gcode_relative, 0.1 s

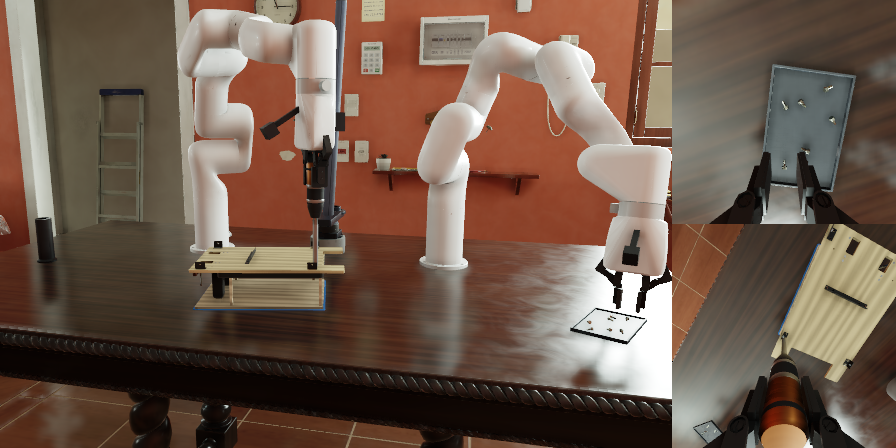R 466 89 274, 1 0 -100, -80 -60 -1, 34. L 413 685 53, 16 -7 -98, -35 -94 1, 26. Camera 1505 368 386, -96 -22 -19, -22 97 1

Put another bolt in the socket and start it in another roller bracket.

T1 G91 G1 X-0.8 Y1.7 Z1.9 A0.0 B0.0 C0.0 S23.8
